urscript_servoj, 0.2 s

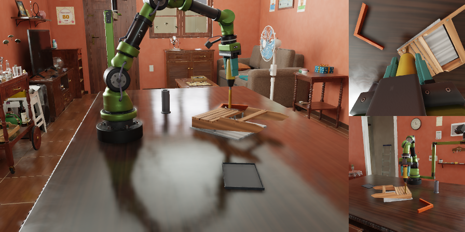R joints -12 25 8 83 -27 77 -16, 468 141 207, 14 2 -99, 25 -97 2, 37. Camera 73 -1130 382, 11 96 -27, 99 -12 -2
servoj([-0.2056, 0.4278, 0.1335, 1.4430, -0.4648, 1.3387, -0.2742])
rq_move(153)

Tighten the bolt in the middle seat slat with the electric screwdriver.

servoj([-0.2021, 0.4235, 0.1358, 1.4472, -0.4561, 1.3340, -0.2758])
rq_move(182)
